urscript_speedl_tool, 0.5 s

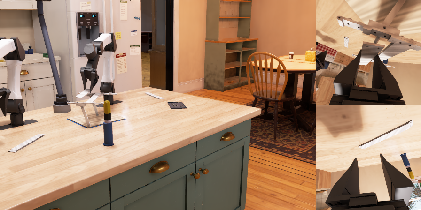R -698 424 1451, 50 81 -30, 57 -5 82, 52. L -379 388 1820, -15 77 -62, 99 14 -7, 30. Camera 548, 0 25 97, 100 0 0

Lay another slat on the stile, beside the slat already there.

speedl(in_tool([0.122, -0.124, -0.029, 0.33, 0.24, 0.70]), a=5) # right
rq_move(78) # right
speedl(in_tool([0.000, 0.000, 0.000, 0.00, 0.00, 0.00]), a=5) # left
rq_move(187) # left
